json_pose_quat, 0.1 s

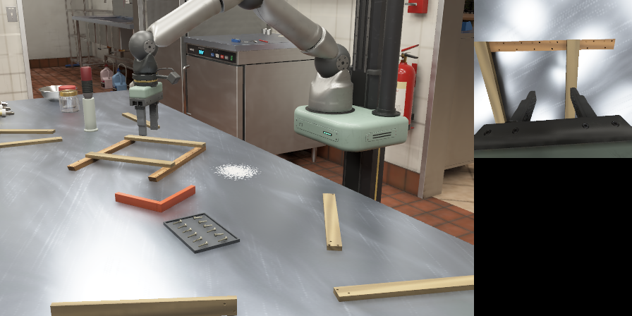R 688 13 99, 0 0 -100, 73 69 0, 60. Base. Camera 1177 1358 455, -47 -83 -30, -87 50 0
{"arm": {"position": [0.688, 0.013, 0.099], "rotation": [0.002, -0.395, -0.918, 0.000], "gripper": 0.060}, "base": [0.000, 0.000, 0.000]}

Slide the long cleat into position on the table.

{"arm": {"position": [0.707, 0.042, 0.086], "rotation": [-0.002, -0.420, -0.908, 0.001]}}
